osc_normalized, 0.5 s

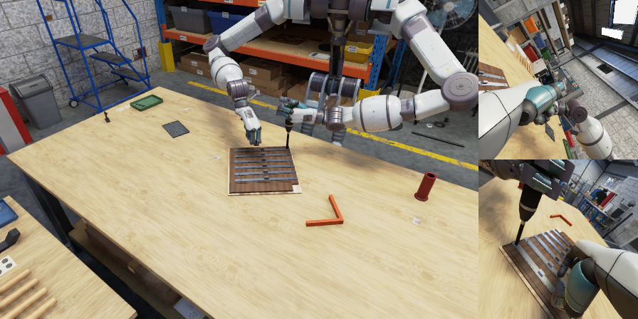R 541 -199 60, 1 0 -100, 65 76 1, 1, tips 24 43 133, 27 74 135, 9 54 92. L 428 -121 226, -29 -95 11, -96 29 -1, 0, tips 85 -116 98, 32 -60 100, 7 -55 94. Base. Camera 1591 313 844, -70 -39 -60, -47 88 -3

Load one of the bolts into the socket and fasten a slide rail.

[0.000, 0.000, 0.000, 0.000, 0.000, 0.000, 0.99, 0.000, 0.000, 0.000, 0.000, 0.000, 0.000, 0.000, 0.000, 0.000, 0.002, -0.004, -0.025, 0.000, 0.000, 0.000, 1.00, 0.000, 0.000, 0.000, 0.000, 0.000, 0.000, 0.000, 0.000, 0.000, 0.000, 0.000, 0.000]
